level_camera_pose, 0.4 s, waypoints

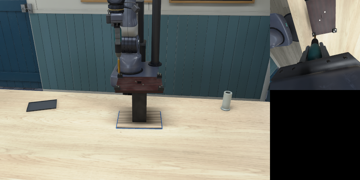R -78 279 1095, 1 100 0, 6 0 -100, 34. Base. Camera 649, 0 43 90, 100 1 0
R480570524501600500506500400034 B500500500

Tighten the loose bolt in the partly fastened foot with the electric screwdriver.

R481571524501600500506500400000
